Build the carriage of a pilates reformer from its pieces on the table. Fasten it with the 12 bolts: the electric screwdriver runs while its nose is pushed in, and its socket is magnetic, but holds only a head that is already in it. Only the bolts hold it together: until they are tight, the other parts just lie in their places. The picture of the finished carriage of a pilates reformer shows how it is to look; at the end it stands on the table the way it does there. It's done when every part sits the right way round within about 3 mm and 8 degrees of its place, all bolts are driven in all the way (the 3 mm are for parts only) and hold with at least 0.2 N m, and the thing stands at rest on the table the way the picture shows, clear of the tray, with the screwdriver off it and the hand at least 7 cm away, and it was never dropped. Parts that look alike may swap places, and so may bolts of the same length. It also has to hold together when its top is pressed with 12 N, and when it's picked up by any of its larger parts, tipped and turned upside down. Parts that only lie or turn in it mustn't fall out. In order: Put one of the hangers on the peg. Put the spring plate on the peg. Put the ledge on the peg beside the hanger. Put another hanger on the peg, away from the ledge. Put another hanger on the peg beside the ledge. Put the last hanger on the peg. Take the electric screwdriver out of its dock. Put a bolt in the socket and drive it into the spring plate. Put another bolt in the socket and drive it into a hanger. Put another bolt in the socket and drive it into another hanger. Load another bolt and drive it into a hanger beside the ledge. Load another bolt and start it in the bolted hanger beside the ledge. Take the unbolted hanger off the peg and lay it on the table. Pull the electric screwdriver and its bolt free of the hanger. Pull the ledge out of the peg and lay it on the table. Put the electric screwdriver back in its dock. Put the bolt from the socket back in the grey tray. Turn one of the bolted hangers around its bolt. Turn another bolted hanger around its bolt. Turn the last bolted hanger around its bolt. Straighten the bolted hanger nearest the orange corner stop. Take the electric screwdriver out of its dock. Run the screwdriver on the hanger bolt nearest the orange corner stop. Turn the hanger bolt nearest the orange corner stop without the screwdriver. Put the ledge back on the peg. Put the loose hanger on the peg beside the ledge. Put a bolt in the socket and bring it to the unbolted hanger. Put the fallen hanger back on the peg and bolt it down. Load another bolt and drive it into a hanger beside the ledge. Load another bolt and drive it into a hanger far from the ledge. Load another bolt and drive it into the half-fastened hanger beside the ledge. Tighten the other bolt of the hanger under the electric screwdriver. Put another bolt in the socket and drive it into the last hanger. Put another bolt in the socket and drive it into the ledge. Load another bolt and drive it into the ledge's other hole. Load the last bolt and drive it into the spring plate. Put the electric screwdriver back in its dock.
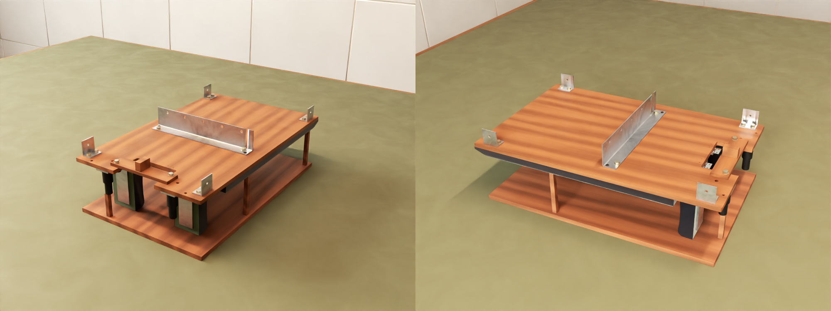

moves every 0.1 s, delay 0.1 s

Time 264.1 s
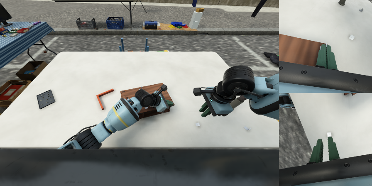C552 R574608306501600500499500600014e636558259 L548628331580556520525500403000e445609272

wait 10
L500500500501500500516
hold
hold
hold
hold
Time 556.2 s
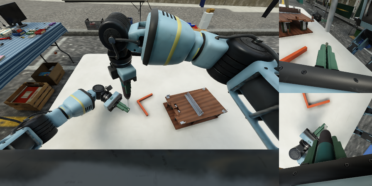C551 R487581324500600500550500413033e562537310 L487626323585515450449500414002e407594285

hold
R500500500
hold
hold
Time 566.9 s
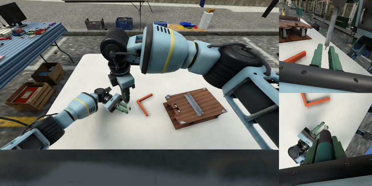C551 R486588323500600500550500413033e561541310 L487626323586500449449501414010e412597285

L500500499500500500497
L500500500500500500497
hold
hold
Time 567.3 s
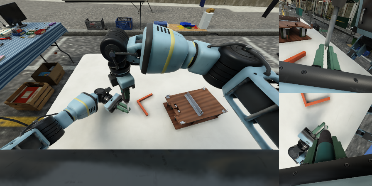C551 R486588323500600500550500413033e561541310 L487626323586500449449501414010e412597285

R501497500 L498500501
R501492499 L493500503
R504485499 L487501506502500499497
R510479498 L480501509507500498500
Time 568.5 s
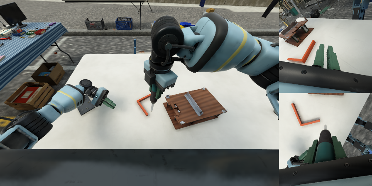C551 R526581316500600501550501413033e597539303 L461630332581534452445574461008e401589286

R552501490 L479504505534513496500
R552501491 L479504505534515496500
R551501491 L478503506533517496500
R550501491 L479504505532518497500
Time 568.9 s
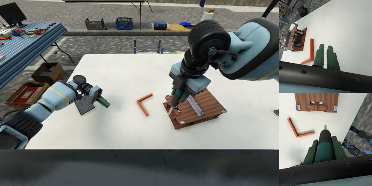C551 R548581312500600501550501413033e618541291 L452631334573553456448584514008e395586285

R544503492e535501466 L479503505532519497500
R536507493 L480504505531521498500
R523508496 L479503505530522499500
R511508498 L480504505529524499500e487492497
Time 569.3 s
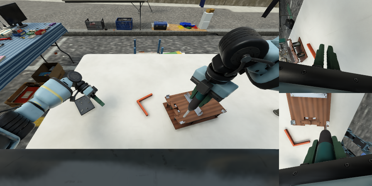C551 R561585310500600500550500413033e630543279 L443633337562569463463567565008e391583283

R502505499 L478503506528525499500
R499503500 L479503506526526500500
R499501500 L479502507525527501500
L478503506524528502500
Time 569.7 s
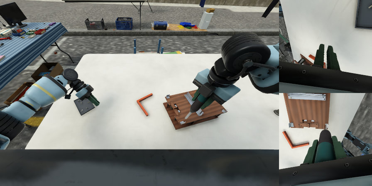C551 R561586309500600500550500413033e630543278 L434634339549582471495536593008e386579282

L478503505523529503500
L477503506522530503500
L477503506520531504500
L476502506519532505500
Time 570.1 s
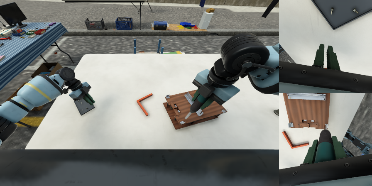C551 R561586309500600500550500413033e630544278 L424635342533592480538506592008e383577280

L475501506517532505500e491490496
L475501506516533506500
L474502507515533507500
R500499500 L473502507513533508500
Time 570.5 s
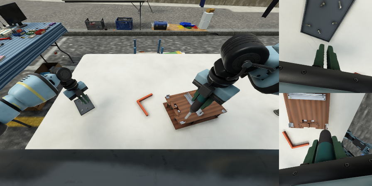C551 R561586309500600500550500413033e630544278 L413636345517598490577493563008e379574278

L471503509511533509500
L470505509510532509500
L473509507507527508500
L478514505505519506500
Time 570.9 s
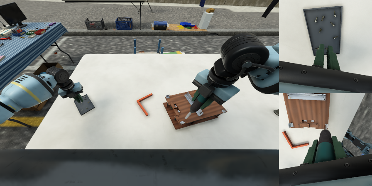C551 R561586309500600500550500413033e630543278 L402639348503600498597498524008e377572276

L487516503503512504500
L495513501
L499507501
L500504500
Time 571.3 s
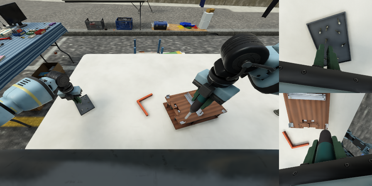C551 R561586309500600500550500413033e630543278 L399644349500600500598500517008e377573276

hold
hold
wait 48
R499500499
R498502498
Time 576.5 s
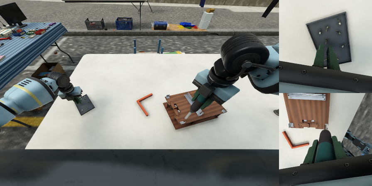C551 R561586309500600500550500413033e630544278 L399644349500600500598500518008e377573276

R497503497
R498504498
R499505499
R500505500
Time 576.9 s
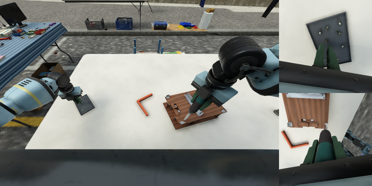C551 R560588308500600500550500413033e630545278 L399644349500600500598500518008e377573276

R501504499
R500504499
R500504499
R500503499
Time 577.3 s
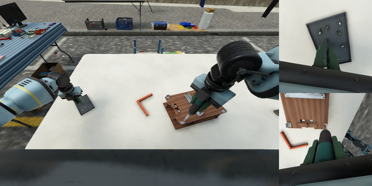C551 R560591308500600500550500413033e630546277 L399644349500600500598500518008e377573276

R500502499 L500501500
R500502499
hold
R500501500
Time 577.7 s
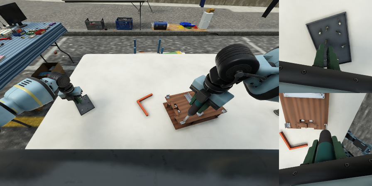C551 R560592308500600500550500413033e630546277 L399644349500600500598500518008e377573276

R500501500
R500502500
hold
R500501500
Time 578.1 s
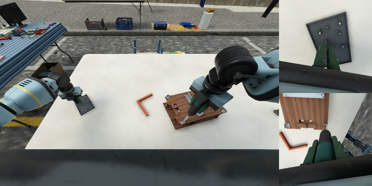C551 R560593308500600500550500413033e630547277 L399644349500600500598500518008e377573276

R500501500
R500502499
R500501500
R500501500
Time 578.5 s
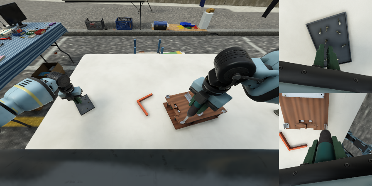C551 R561594307500600500550500413033e631547277 L399644349500600500598500518008e377573276

R500501500
R500499500
hold
hold
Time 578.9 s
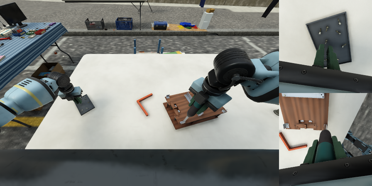C551 R561594308500600500550500413033e631547277 L399644349500600500598500518008e378573276

hold
hold
hold
hold
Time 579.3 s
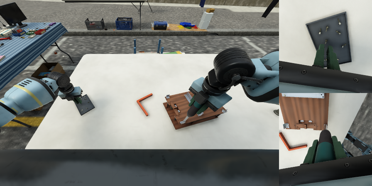C551 R561594308500600500550500413033e631547277 L399644349500600500598500518008e377573276

hold
hold
hold
hold
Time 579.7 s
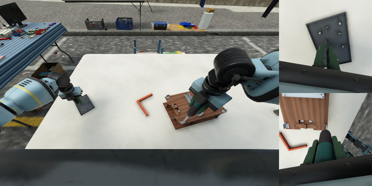C551 R561594308500600500550500413033e631547277 L399644349500600500598500518008e377573276

R500500501
hold
R499499501
hold
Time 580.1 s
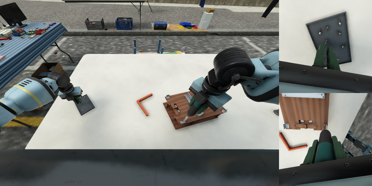C551 R561594308500600500550500413033e630547277 L399644349500600500598500518008e377573276

R499500501
hold
hold
R500499501
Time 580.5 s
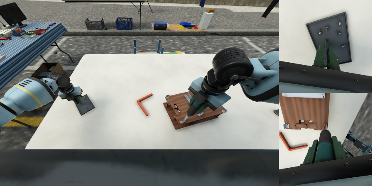C551 R560594308501600500550500413033e630547278 L399644349500600500598500518008e377573276

R501499501
R501499500
R501500499
hold
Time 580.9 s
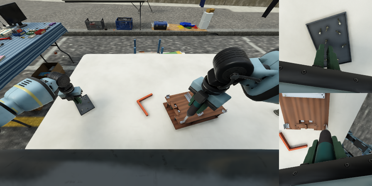C551 R561594308500600500550500413033e631547277 L399644349500600500598500518008e378573276

R500500499
hold
R499499499
R498500500
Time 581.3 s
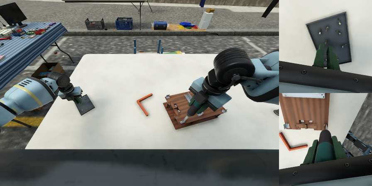C551 R561594308500600501550500413033e631547277 L399644349500600500598500518008e378573276

hold
R499499501
R500499501
R501500501
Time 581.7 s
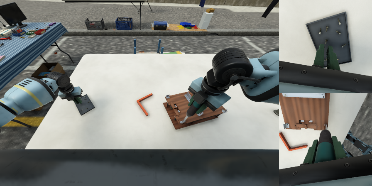C551 R560594308501600500550500414033e630547278 L399644349500600500598500518008e377573276

R501500501
R502500500
hold
R500499499
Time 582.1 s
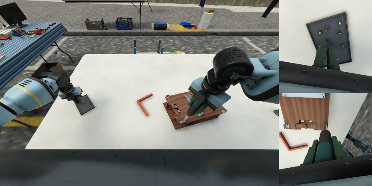C551 R561594308500600500550500413033e631547277 L399644349500600500598500518008e377573276

hold
R499499500
hold
hold
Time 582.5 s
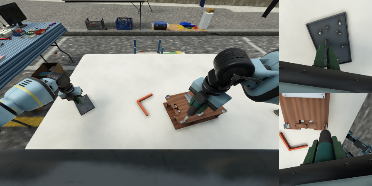C551 R561594308500600500550500413033e630547277 L399644349500600500598500518008e377573276

hold
Re492545501
hold
hold
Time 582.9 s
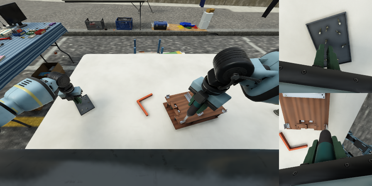C551 R560594308500600500551500414033e629557278 L399644349500600500598500518008e378573276

R501503500
R500508500
R500508500
hold
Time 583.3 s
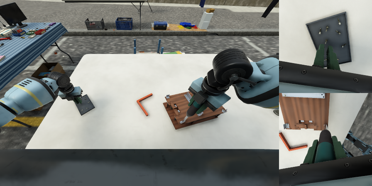C551 R560595308500600500550500413033e628559278 L399644349500600500598499518008e378573276

hold
hold
hold
R500505500
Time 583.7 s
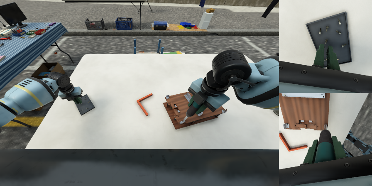C551 R561596308500600501550500413033e628560277 L399644349500600500598500518008e378573276

hold
hold
R500504499
hold
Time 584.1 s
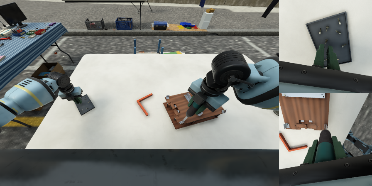C551 R561596309500600501550500413033e628560277 L399644349500600500598500518008e378573276

hold
R500504500
hold
hold
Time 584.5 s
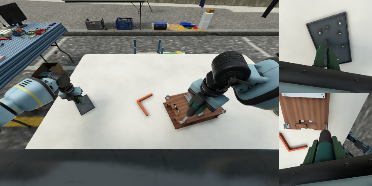C551 R561597309500600501550500413033e628560277 L399644349500600500598500518008e378573276

hold
hold
hold
R500503499e497516499
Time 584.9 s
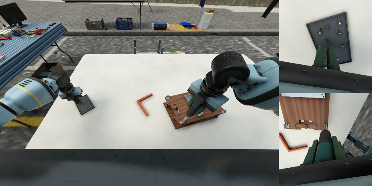C551 R561597309500600501550500413033e628560277 L399644349500600500598500518008e378573276

R500500499
R500496499
R500494500
R500497500
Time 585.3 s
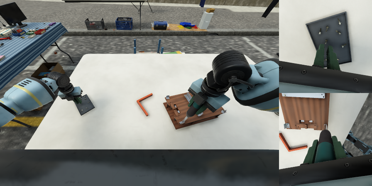C551 R563595302500600500550500413033e629562271 L401643343500600500598500518008e379573270

R500499499
R500501499
hold
R500501500
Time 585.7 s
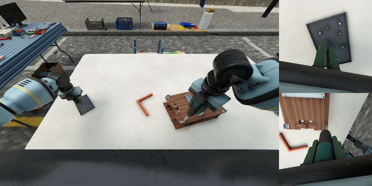C551 R561595308500600501550501413033e627563277 L399644349500600500598500518008e377573276

R500500500
hold
hold
hold
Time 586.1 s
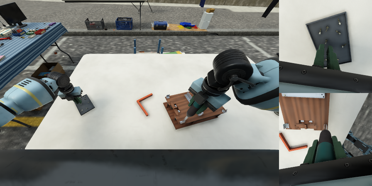C551 R561595308500600501550500413033e627563277 L399644349500600500598500518008e377573276

hold
hold
hold
Re497507500
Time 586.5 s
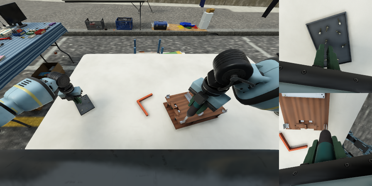C551 R561595308500600501550500413033e627563277 L399644349500600500598500518008e377573276

R500499500
R500496499
R500495499e501493501
R500495499
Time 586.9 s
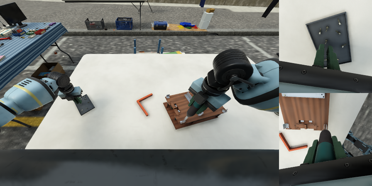C551 R561595308500600501550501413033e627564277 L399644349500600500598500518008e377573276

hold
hold
hold
hold
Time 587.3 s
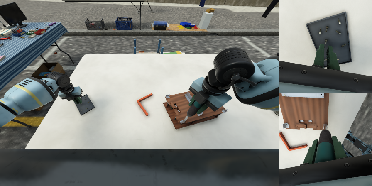C551 R561594308500600500550500413033e627563278 L399644349500600500598500518008e378573276

hold
hold
hold
hold
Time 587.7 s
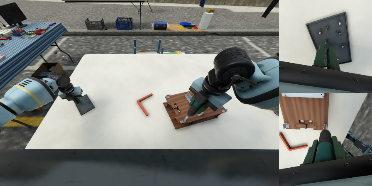C551 R561594308500600500550500413033e627563278 L399644349500600500598500518008e378573276

hold
hold
hold
hold
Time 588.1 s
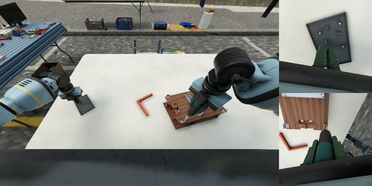C551 R561594308500600500550500413033e627563278 L399644349500600500598500518008e377573276

hold
hold
hold
hold
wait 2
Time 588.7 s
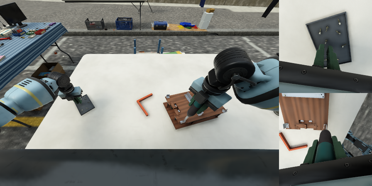C551 R561594308500600500550500413033e627563278 L399644349500600500598500518008e378573276

hold
hold
hold
hold
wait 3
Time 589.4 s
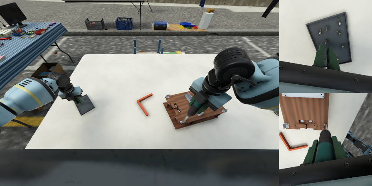C551 R561594308500600500550500413033e627563278 L399644349500600500598500518008e378573276

hold
hold
hold
hold
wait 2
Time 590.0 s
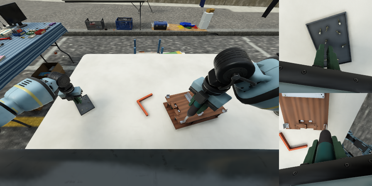C551 R561594308500600500550500413033e627563278 L399644349500600500598500518008e378573276

hold
hold
hold
hold
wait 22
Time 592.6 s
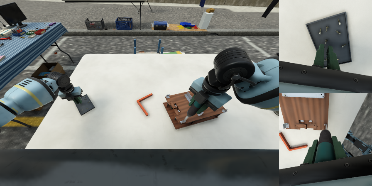C551 R561594308500600500550500413033e627563278 L399644349500600500598500518008e378573276

hold
hold
hold
hold
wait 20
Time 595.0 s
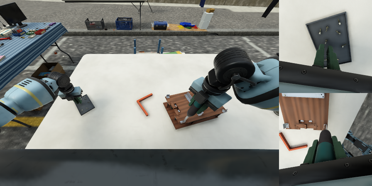C551 R561594308500600500550500413033e627563278 L399644349500600500598500518008e378573276

hold
hold
hold
hold
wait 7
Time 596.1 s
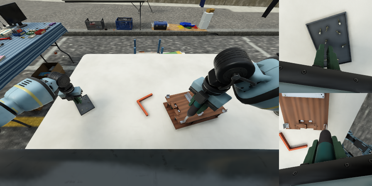C551 R561594308500600500550500413033e627563278 L399644349500600500598500518008e378573276

hold
hold
hold
hold
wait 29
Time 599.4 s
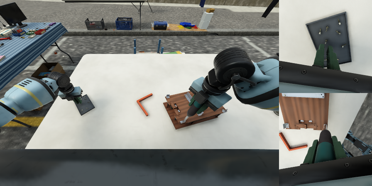C551 R561594308500600500550500413033e627563278 L399644349500600500598500518008e378573276

hold
hold
hold
hold
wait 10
